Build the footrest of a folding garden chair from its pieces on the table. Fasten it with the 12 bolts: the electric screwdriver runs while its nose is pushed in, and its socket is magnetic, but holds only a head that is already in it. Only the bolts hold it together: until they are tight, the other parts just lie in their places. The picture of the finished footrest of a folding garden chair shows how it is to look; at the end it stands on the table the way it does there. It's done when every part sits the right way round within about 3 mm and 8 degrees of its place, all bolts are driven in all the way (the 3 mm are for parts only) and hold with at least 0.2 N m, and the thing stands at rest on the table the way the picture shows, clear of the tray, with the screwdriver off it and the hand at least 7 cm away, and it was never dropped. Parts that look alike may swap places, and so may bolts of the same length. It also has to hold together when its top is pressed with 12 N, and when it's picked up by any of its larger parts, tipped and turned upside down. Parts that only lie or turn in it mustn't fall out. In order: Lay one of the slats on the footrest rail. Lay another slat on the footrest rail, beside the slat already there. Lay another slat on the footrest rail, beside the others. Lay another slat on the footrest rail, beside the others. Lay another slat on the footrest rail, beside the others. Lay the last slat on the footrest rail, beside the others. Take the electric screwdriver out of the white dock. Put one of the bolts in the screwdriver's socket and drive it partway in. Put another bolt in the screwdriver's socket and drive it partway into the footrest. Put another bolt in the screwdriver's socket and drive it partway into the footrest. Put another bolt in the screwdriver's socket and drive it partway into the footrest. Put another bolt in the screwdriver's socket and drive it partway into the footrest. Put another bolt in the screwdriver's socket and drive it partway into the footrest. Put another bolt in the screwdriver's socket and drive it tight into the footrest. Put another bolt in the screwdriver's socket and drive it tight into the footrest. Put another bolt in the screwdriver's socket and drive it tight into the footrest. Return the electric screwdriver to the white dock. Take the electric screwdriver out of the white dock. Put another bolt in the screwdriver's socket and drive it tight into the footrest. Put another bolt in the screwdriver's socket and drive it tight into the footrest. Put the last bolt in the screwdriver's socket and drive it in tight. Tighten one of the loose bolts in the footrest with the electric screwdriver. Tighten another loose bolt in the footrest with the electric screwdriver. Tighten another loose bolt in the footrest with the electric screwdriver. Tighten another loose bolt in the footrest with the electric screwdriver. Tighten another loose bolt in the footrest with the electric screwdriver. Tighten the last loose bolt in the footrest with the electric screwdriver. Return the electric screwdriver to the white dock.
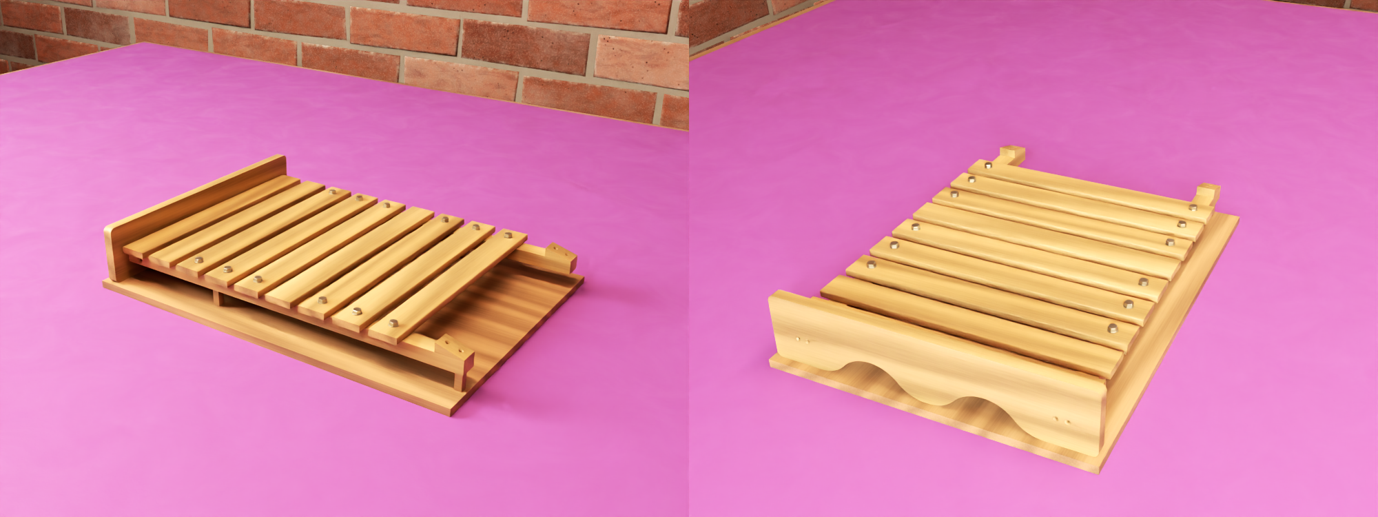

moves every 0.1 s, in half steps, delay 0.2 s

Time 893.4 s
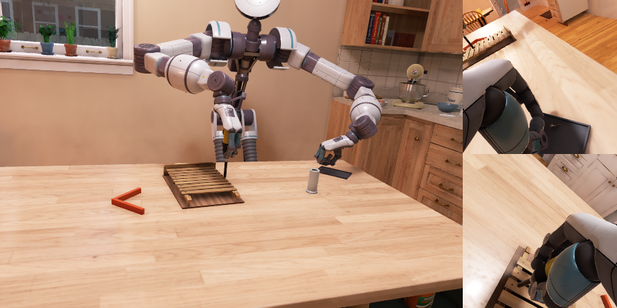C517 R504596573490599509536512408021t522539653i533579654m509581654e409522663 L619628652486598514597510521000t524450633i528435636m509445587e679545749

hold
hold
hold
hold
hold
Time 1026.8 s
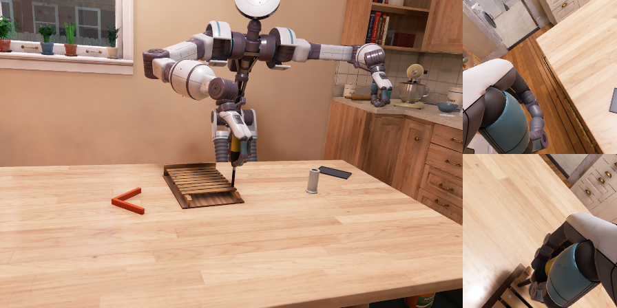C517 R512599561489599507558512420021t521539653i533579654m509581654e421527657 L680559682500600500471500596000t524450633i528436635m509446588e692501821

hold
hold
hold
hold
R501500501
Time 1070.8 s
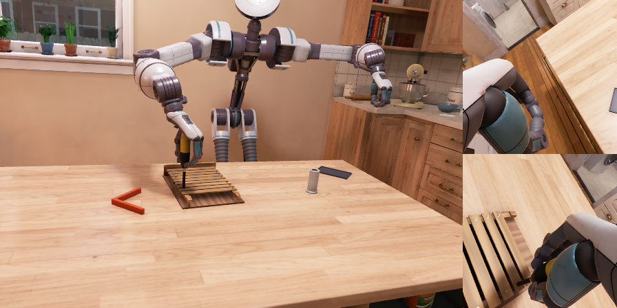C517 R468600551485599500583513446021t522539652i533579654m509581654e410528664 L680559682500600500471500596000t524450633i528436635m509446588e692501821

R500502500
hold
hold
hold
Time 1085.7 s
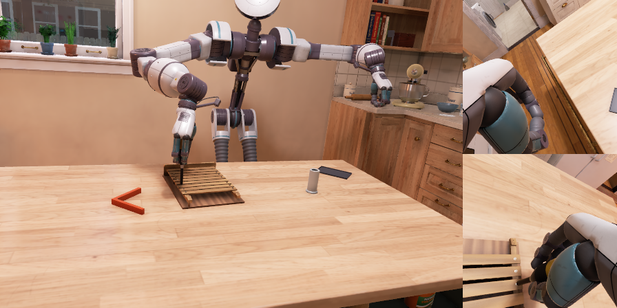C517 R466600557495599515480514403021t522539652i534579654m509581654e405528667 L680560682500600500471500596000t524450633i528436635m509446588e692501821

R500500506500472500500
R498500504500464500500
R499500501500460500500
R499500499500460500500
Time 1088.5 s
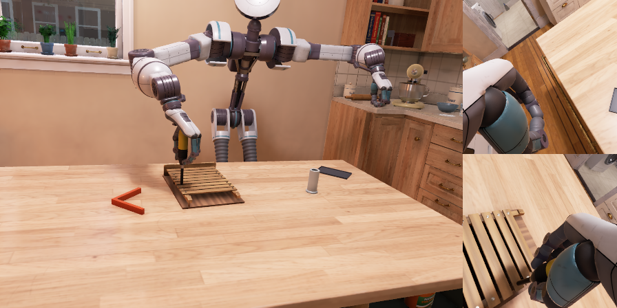C517 R465600557484599500583514446020t522539652i534579654m509581654e403528669 L680559683500600500471500596000t524450633i528436635m509446588e692501821

hold
hold
hold
R499500499501506499500
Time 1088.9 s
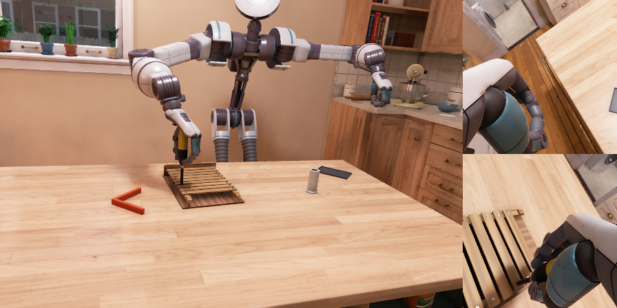C517 R465600557484599500583514446020t522539652i534579654m509581654e403528669 L680559683500600500471500596000t524450633i528436635m509446588e692501821

R497500497501514499500
R500498497500526500500
R503498500500534500500
R506498500499538499500
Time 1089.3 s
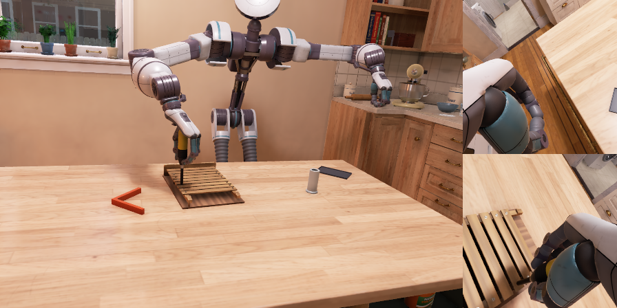C517 R465600557484599502579514441020t522539652i534579654m509581654e402528670 L680559683500600500471500596000t524450633i528436635m509446588e692501821

R506498500497540500500e491488505
R503498500499540501500
R500496500500540500500
R496496498500540500500
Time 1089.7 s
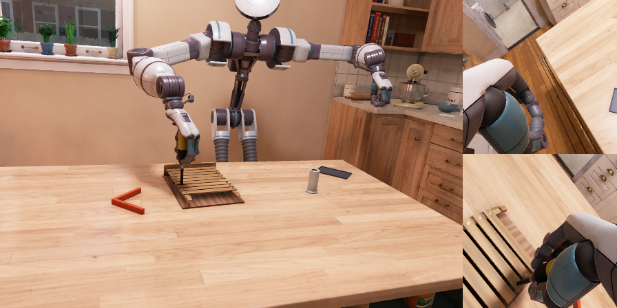C517 R466600557485599506560514421021t522539652i534579654m509581654e401526671 L680559682500600500471500596000t524450633i528436635m509446588e692501821

R497496497497540500500
R500496497499538501500
R502496496499538501500
R501496499499540501500e505496493
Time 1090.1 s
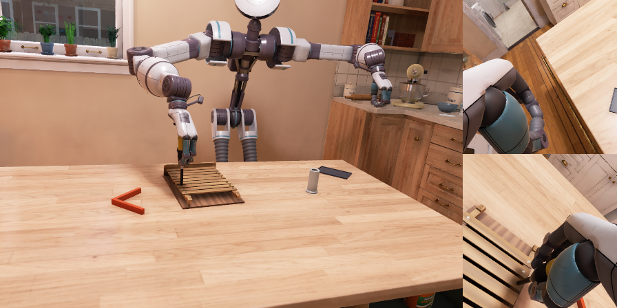C517 R465600557488599510536514408020t522539652i534579654m509581654e401527671 L680559682500600500471500596000t524450633i528436635m509446588e692501821

R501496501499540501500
R501496501499540501500
R501496499499538501500
R501496499499538501500
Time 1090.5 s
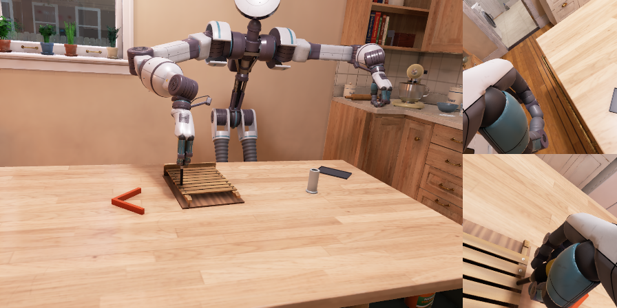C517 R466600557491599513509514401021t522539652i534579654m509581654e402527669 L680560682500600500471500596000t524450633i528436635m509446588e692501821

R500496500500538500500
R500498500501540501500e519498486
R500498500500536503500
R503498500500522503500
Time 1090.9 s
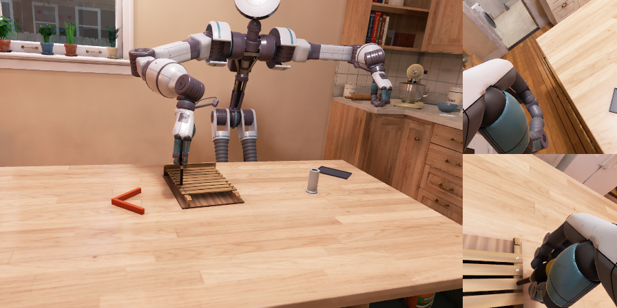C517 R466600557496599515482514403021t522539652i534579654m509581654e405527667 L680559682500600500471500596000t524450633i528436635m509446588e692501821

hold
hold
hold
R500498500
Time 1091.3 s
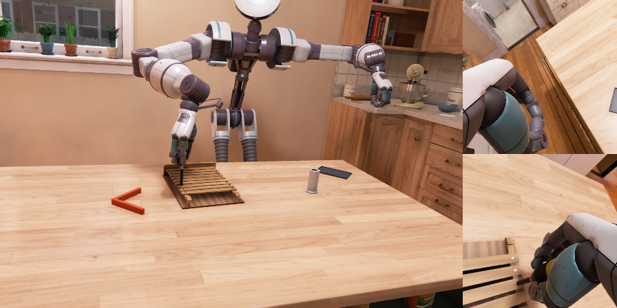C517 R466600557497599516469514406020t522539652i534579654m509581654e407527666 L680559682500600500471500596000t524450633i528436635m509446588e692501821

hold
hold
hold
hold
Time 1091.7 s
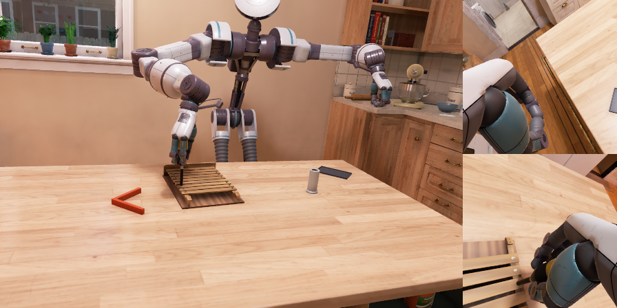C517 R466600557497599516469514406020t522539652i534579654m509581654e407527666 L680559682500600500471500596000t524450633i528436635m509446588e692501821

hold
hold
hold
hold
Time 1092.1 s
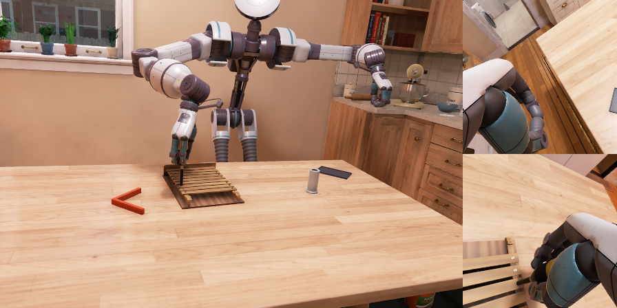C517 R466600557497599516469514406020t522539652i534579654m509581654e407527666 L680559682500600500471500596000t524450633i528436635m509446588e692501821

hold
R500500500
hold
R501502501
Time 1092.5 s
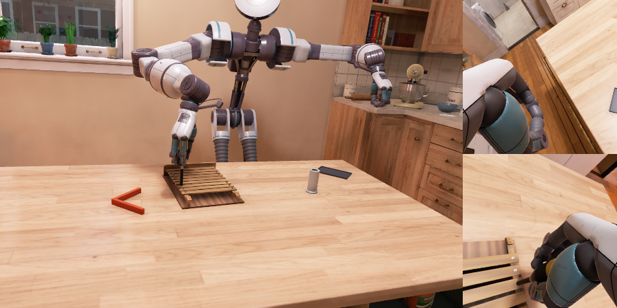C517 R466600557497599516469514406020t522539652i534579654m509581654e407527666 L680559682500600500471500596000t524450633i528436635m509446588e692501821

hold
hold
hold
hold
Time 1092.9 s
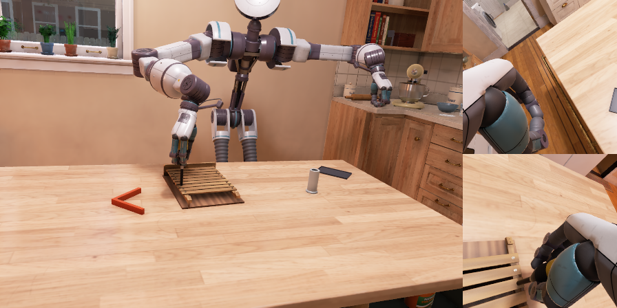C517 R466600557496599516469514406020t522539652i534579654m509581654e407528666 L680559683500600500471500596000t524450633i528436635m509446588e692501821

Rt499522493
hold
hold
R500504500
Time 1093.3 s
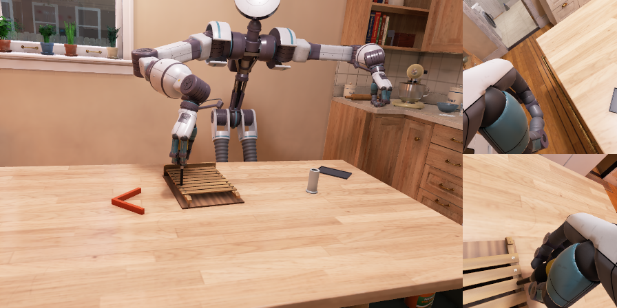C517 R466600557496599516469514406020t522539652i534579654m509581654e407528666 L680559683500600500471500596000t524450633i528436635m509446588e692501821

R499506499
R499510499
R500510500
hold
